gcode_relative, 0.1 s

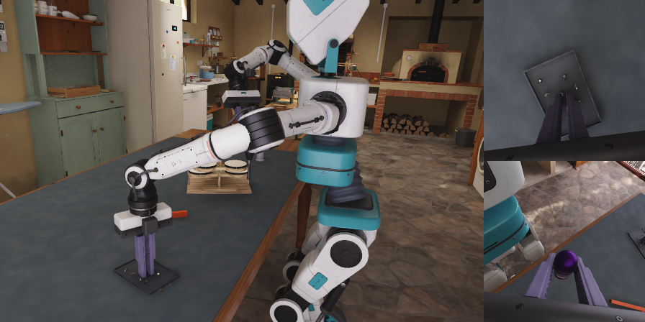R 290 115 1044, -40 45 -80, 75 67 0, 35. L 432 563 775, 0 0 -100, -58 -82 0, 10. Base. Camera -5 1240 1311, 27 -92 -29, -96 -29 4

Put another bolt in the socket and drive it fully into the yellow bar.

T1 G91 G1 X0.0 Y0.0 Z0.0 A0.0 B0.0 C0.0 S25.0
T2 G91 G1 X0.0 Y0.0 Z0.0 A0.0 B0.0 C0.0 S13.2
